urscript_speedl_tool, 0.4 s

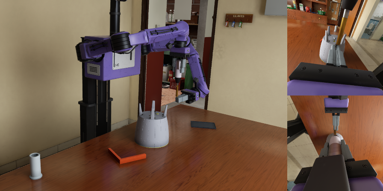R 197 258 1534, 0 100 0, 80 0 -60, 36. L 209 424 1538, -74 12 -66, -67 0 74, 3. Base. Camera 619, 1 26 97, 100 -4 0

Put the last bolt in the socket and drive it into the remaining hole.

speedl(in_tool([-0.001, 0.000, 0.004, 0.00, 0.00, 0.00]), a=5) # right
rq_move(188) # right
speedl(in_tool([-0.001, -0.001, 0.003, -0.02, 0.14, -0.01]), a=5) # left
rq_move(241) # left
set_base([0.000, 0.000, 0.000])
